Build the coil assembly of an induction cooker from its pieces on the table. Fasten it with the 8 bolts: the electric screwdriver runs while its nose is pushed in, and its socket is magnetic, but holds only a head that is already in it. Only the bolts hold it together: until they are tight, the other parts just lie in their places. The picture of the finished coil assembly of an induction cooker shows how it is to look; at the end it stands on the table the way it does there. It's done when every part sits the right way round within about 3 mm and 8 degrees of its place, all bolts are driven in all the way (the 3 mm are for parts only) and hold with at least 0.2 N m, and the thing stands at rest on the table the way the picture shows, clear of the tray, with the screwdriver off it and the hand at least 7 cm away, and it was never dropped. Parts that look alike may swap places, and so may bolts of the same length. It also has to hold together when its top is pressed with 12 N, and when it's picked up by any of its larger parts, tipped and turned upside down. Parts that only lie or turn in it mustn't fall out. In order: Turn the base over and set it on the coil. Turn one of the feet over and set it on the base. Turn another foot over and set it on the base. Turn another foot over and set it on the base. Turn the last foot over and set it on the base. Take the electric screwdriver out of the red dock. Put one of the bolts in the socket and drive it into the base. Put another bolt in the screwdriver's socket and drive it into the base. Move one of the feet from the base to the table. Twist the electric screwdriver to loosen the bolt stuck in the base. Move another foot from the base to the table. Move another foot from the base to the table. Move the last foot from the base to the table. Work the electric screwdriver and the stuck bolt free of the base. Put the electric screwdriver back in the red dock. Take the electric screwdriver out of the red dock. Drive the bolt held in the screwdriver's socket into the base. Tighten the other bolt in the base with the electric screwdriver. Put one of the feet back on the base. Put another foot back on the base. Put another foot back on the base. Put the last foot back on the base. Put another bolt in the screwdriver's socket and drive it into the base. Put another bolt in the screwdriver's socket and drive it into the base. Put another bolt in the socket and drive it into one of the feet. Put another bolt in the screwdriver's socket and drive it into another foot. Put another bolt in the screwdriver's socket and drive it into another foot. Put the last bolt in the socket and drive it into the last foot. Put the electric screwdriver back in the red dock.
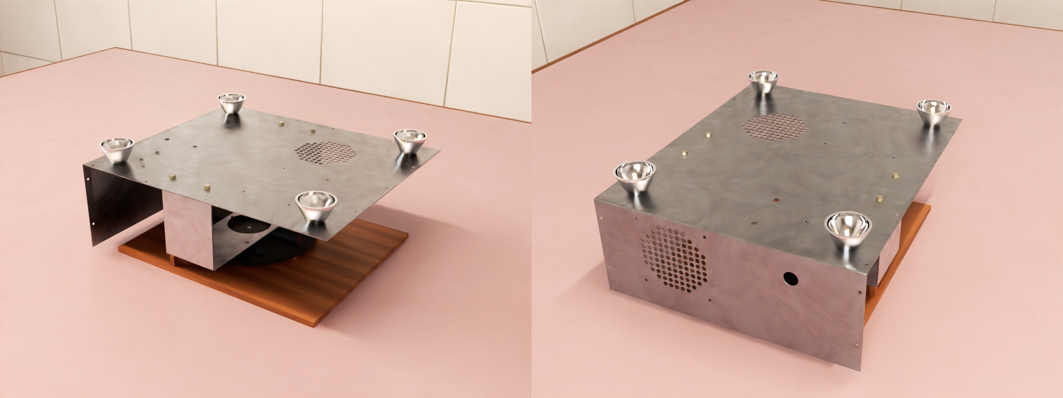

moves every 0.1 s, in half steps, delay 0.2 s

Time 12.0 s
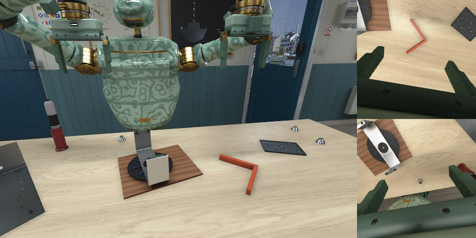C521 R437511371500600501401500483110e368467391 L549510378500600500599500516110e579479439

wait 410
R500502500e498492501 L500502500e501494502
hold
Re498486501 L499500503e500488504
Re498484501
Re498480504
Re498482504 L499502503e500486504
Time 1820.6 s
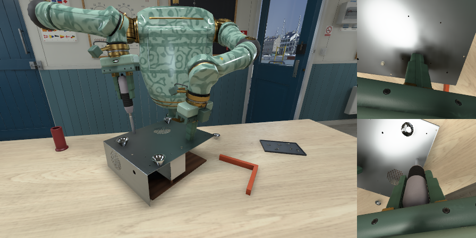C521 R458533384508600495403509521032e387467413 L510565372486598513572501569000e565497418

hold
hold
hold
hold
hold
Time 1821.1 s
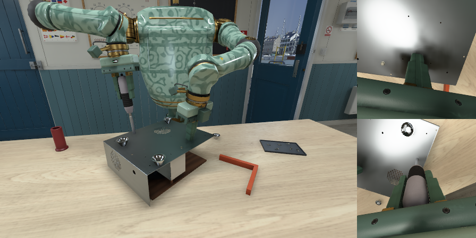C521 R458533385508600495403509520032e387466413 L510565372486598513572501569000e565497418

hold
hold
hold
hold
hold
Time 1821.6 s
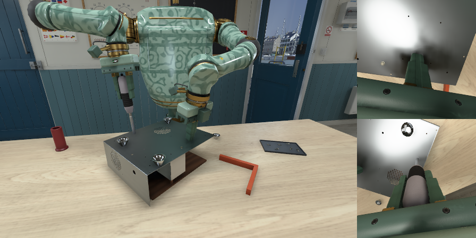C521 R458533384508600495403509520031e387466413 L510565372486598513572501569000e565497418

hold
R499502498500500496500
R499502498 L498516501
R499502498500500496500
hold
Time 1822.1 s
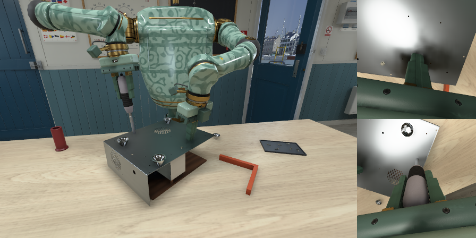C521 R458533384509599495403510520031e387467414 L510565372486598513572501569000e565497418

R499502498500500496500
R497500499
L497518502
R499502498498500497500
hold
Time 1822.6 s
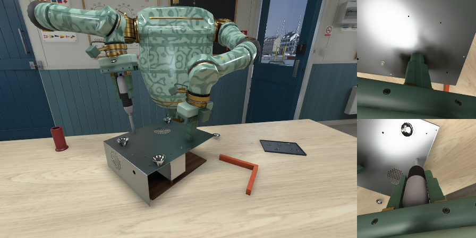C521 R457533385510599494403511520032e386467415 L510565372486598513572501569000e565497418

hold
R499500498
hold
hold
hold
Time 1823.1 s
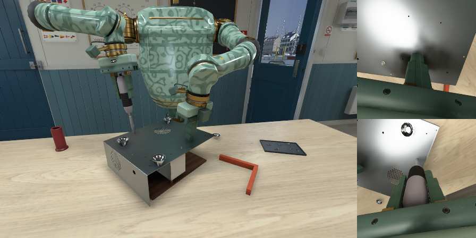C521 R457533385510599494403511520031e385467415 L510565372486598513572501569000e565497418

hold
hold
hold
hold
R501500497501500497500
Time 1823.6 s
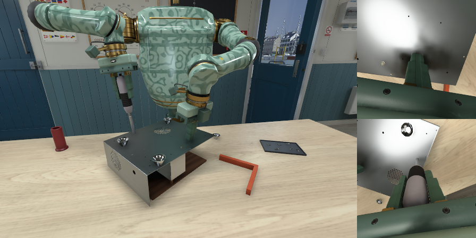C521 R457533385511599494403512520031e385467415 L510565372486598513572501569000e565497417

R498502497 L498518504
R497502499500500496500
R497502499
R496502498500500496500
R495502499499500494500
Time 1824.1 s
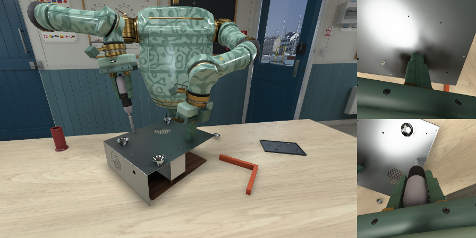C521 R457533385512599494403513520032e385467416 L510565372486598513572501569000e565497418

hold
R497502499
hold
hold
R497504499500500496500
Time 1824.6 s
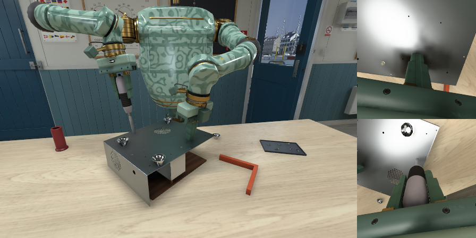C521 R457533385513599494403514520032e384468417 L510565372486598513572501569000e565497418

R495502499
hold
R497502499
hold
hold
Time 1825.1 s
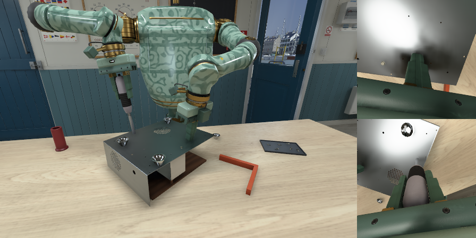C521 R457533385512599494403513520031e384468416 L510565372486598513572501569000e565497418

hold
hold
hold
R495502499
R493502500500500493500
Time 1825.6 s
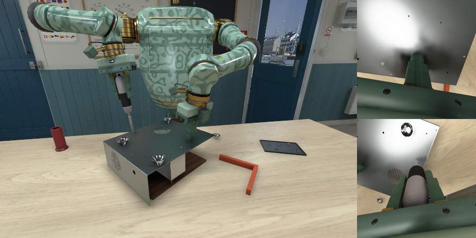C521 R456533385512599494403513520031e384468417 L510565372486598513572501569000e565497418

R493502500
R493502500499500494500
R492502502 L499518503
R493502500499502494500
hold
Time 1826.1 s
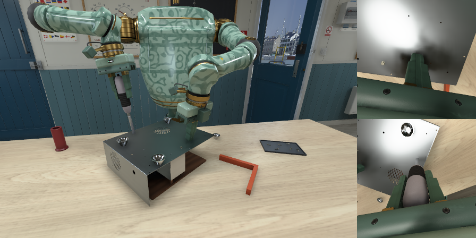C521 R456533385514599493403515520031e383468418 L510565372486598513572502569000e565497418

R493502500500500493500
hold
hold
hold
R493502500
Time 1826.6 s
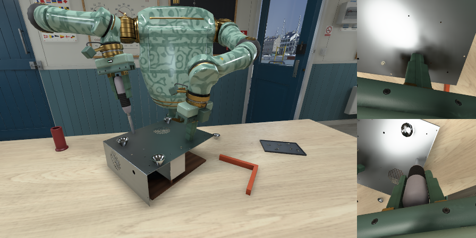C521 R456533385514599493403515520031e383468418 L510565372486598513572502569000e565497418

hold
hold
hold
R496504500
hold
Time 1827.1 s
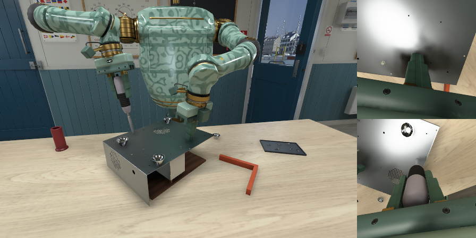C521 R456533385514599493403515520031e382468418 L510565372486598513572502569000e565497418

R493504500
R493504500499500491500
R491506501499500491500
R491506501498502489470
R490504499
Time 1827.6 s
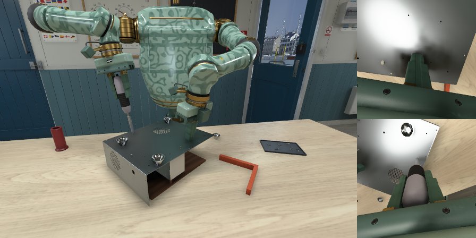C521 R455533385516599493403517520031e381468419 L510565372485598513572502569000e565497418

R490504499498500489500
R496500498500500500500 L499500498500500500514
L498500497500500500505
R499500498 L499504498
hold
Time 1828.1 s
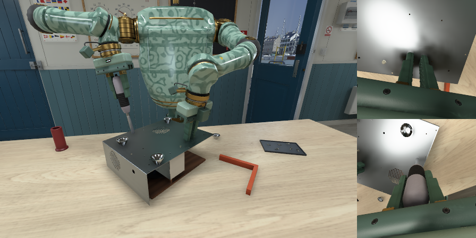C521 R455533385513599493403515520031e382468419 L510565372486598513572502569000e565497417

hold
hold
hold
hold
hold
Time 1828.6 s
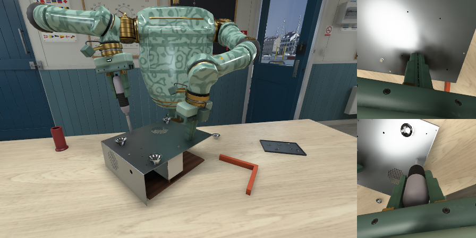C521 R454532385513599493403514520031e382468419 L509565372486598513572502569000e565497417

R500504500
R500502500
hold
hold
hold
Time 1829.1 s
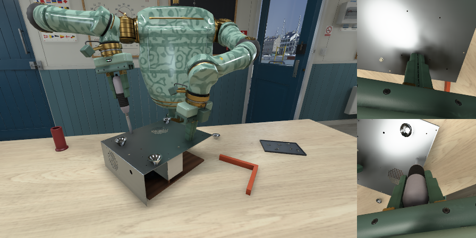C521 R454532385513599493403514520031e382467418 L509565372486598513572502569000e565497417

hold
hold
hold
hold
hold
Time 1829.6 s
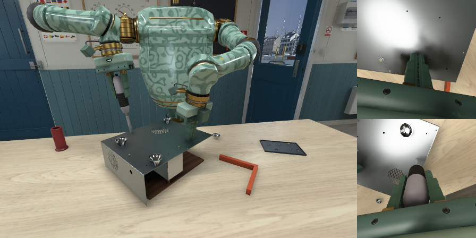C521 R454532385513599493403514520031e382468418 L509565372486598513572501569000e565497417

hold
hold
R500504500
R500502500
hold
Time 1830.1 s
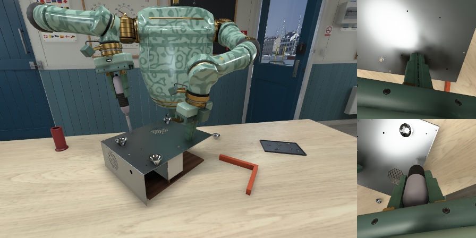C521 R454532385512599493403513520031e382467418 L510565372486598513572502569000e565497418

hold
hold
hold
R500504500
hold
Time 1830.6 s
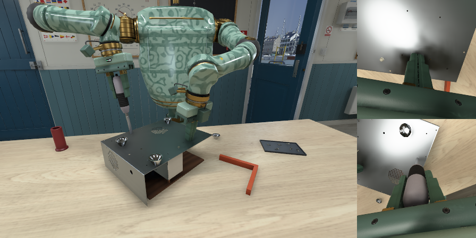C521 R454532385512599493403514520031e382467419 L509565372486598513572502569000e565497418

R500502500
hold
hold
hold
hold
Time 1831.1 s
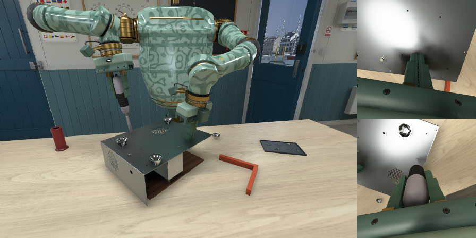C521 R454532385513599493403514520031e382468419 L509565372486598513572502569000e565497418

hold
hold
hold
hold
hold
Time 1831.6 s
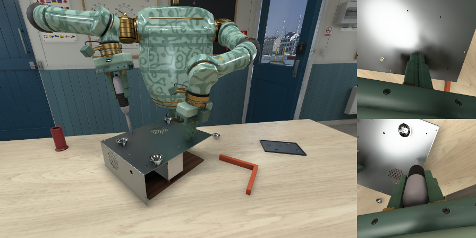C521 R454533385513599493403514520031e382468419 L509565372486598513572502569000e565497417

hold
hold
hold
L498500501
L500498500
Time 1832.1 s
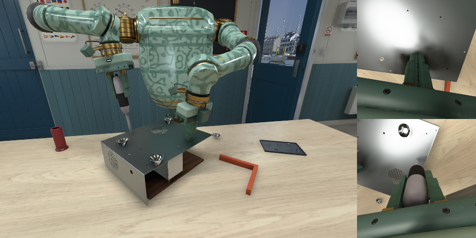C521 R454532385513599493403514520031e382468419 L509565372486598513572501569000e565497417

L500494500
L498492501
L498490501
L500490500
L499492498
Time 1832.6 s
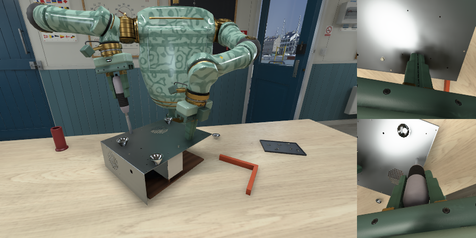C521 R454533385512599493403514520031e382468419 L509563372486598513573502569000e565496417

L499494498
L500496500
hold
hold
R502502499
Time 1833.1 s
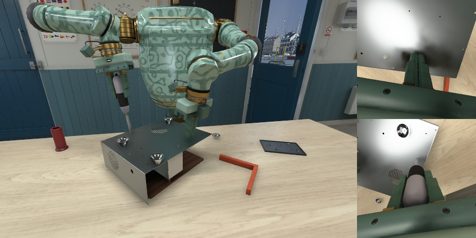C521 R454533385512599493403513520030e382468418 L509562372486598513572502569000e566495417

hold
L498498501
R502500499
hold
R502502499
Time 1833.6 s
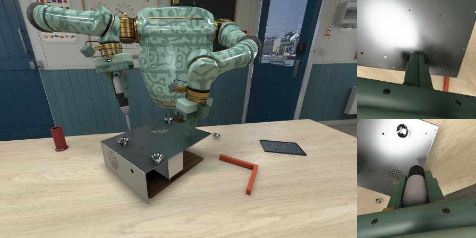C521 R454533385512599493403513520030e382468419 L509562372486598513572502569000e566495417

hold
hold
hold
hold
hold
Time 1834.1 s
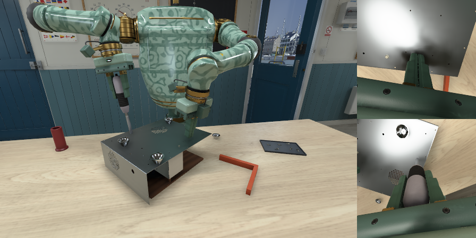C521 R454533385512599493403513520031e382468419 L509562372486598513572502569000e566495417

hold
hold
hold
hold
hold
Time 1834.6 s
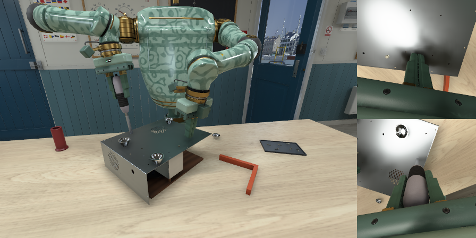C521 R454533385512599493403513520030e382467418 L509562372486598513572502569000e566495417

hold
hold
hold
hold
L500500500
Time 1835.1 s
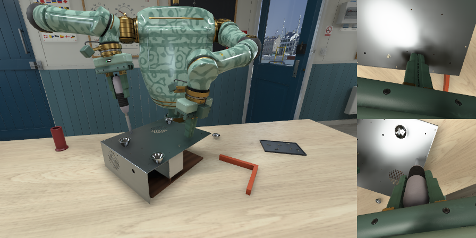C521 R454533385512599494403513520031e382468419 L509562372486598513572502569000e566495417

hold
hold
hold
hold
hold
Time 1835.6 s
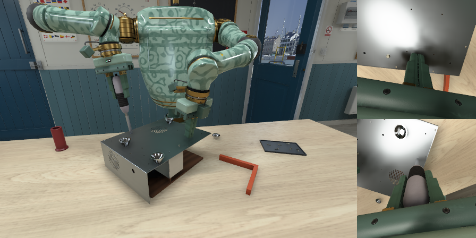C521 R454533385512599493403513520031e382468419 L509562372486598513572502569000e566495417

hold
hold
hold
hold
hold
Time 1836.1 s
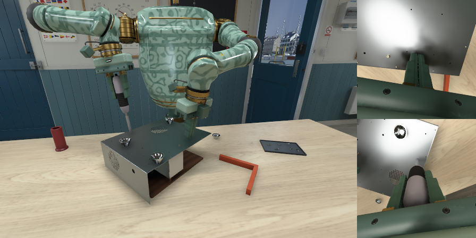C521 R454533385512599493403513520030e382468418 L509562372486598513572502569000e566495417

hold
hold
hold
hold
hold
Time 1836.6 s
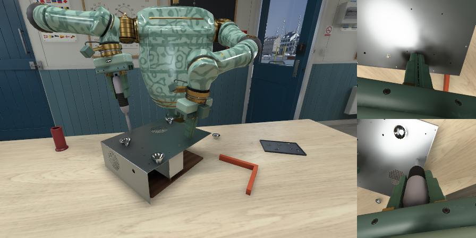C521 R454533385512599493403513520031e382468418 L509562372486598513572502569000e566495417

hold
hold
hold
hold
hold
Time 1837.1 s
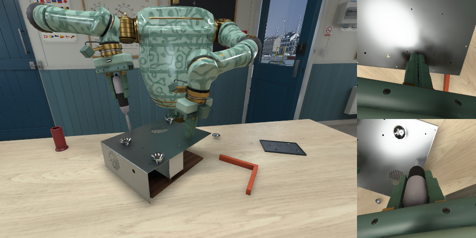C521 R454533385512599493403513520031e382468418 L509562372486598513572502569000e566495417

hold
hold
hold
hold
hold
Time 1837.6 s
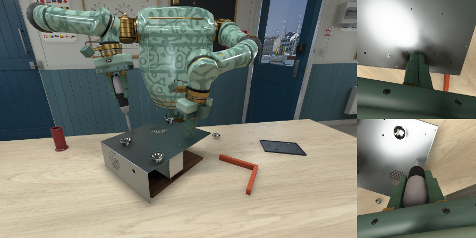C521 R454533385512599493403514520031e382468419 L509562372486598513572502569000e566495417

hold
hold
hold
hold
hold
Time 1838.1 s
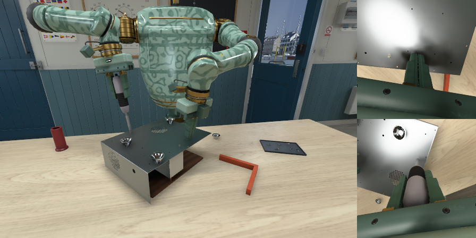C521 R454533385512599493403513520030e382468419 L509562372486598513572502569000e566495417

hold
hold
hold
hold
hold
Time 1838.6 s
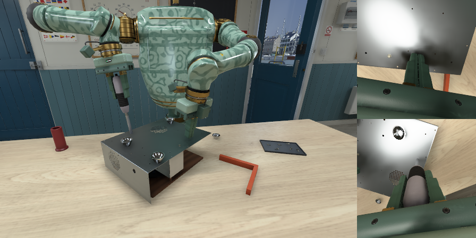C521 R454533385512599493403513520031e382468418 L509562372486598513572502569000e566495417

hold
hold
hold
hold
hold
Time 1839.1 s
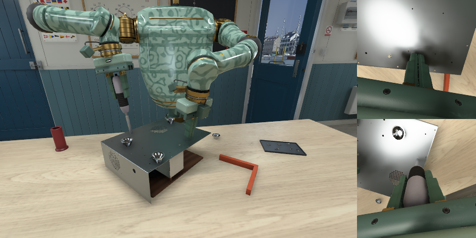C521 R454533385512599493403513520031e382468418 L509562372486598513572502569000e566495417

hold
hold
hold
hold
hold
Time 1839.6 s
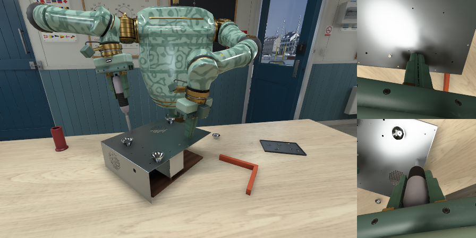C521 R454533385512599493403513520031e382467418 L509562372486598513572502569000e566495417

hold
hold
hold
hold
hold
